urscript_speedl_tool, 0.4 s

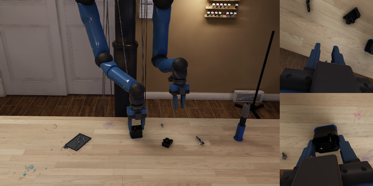R 3 825 1129, 0 100 1, -98 1 -22, 57. L 226 725 1188, 5 98 -21, -97 0 -23, 30. Base. Camera 877, 1 48 88, 100 -3 0

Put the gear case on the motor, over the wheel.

speedl(in_tool([0.000, 0.000, 0.000, -0.01, 0.00, 0.00]), a=5) # right
rq_move(70) # right
speedl(in_tool([0.000, 0.000, 0.000, 0.00, 0.00, 0.00]), a=5) # left
rq_move(173) # left
set_base([0.000, 0.000, 0.000])
